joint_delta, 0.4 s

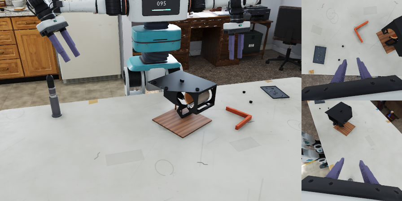R joints 95 95 -81 95 116 -87 -55, 404 -464 304, 27 42 -87, 84 -54 0, 62. L joints 109 78 -103 128 -92 87 -120, 382 331 237, 17 3 -98, 18 -98 0, 40. Torso joints 391. Base. Camera 1528 -378 659, -86 20 -47, 23 97 0

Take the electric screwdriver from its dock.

R467532485336538449288500 L500499500500500500500500 B500500500
